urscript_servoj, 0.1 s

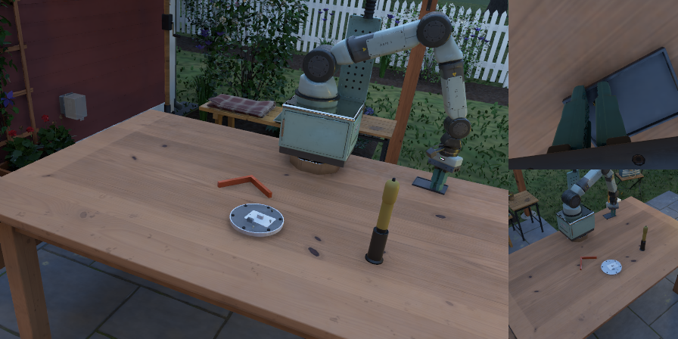R joints -91 59 1 101 -12 23 -47, -7 440 22, 6 -4 -100, -48 -87 0, 12. Camera 1514 309 696, -84 -31 -44, -38 92 8
servoj([-1.5968, 1.0287, 0.0259, 1.7657, -0.2170, 0.3939, -0.8218])
rq_move(222)

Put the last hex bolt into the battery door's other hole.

servoj([-1.6015, 1.0298, 0.0249, 1.7690, -0.2164, 0.3898, -0.8178])
